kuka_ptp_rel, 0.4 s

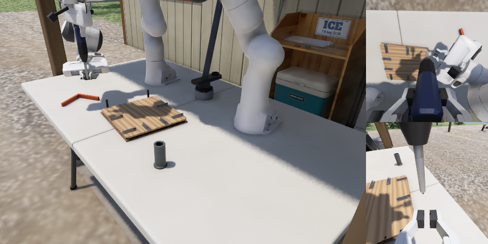R joints -20 11 22 145 105 60 -155, 536 -206 179, 39 87 -30, 91 -42 -2, 8. L joints 35 32 17 69 -9 81 52, 547 -161 377, 0 -1 -100, 1 -100 1, 33. Camera 946 966 587, -56 -67 -48, -77 64 0

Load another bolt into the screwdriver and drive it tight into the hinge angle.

R: PTP_REL {A1 -0.26, A2 -9.79, A3 -0.98, A4 5.09, A5 -1.58, A6 -9.78, A7 14.86}
R: GRIP(17.7)
L: PTP_REL {A1 -3.00, A2 -14.15, A3 2.22, A4 25.04, A5 3.07, A6 -11.25, A7 -4.05}
L: GRIP(0.0)
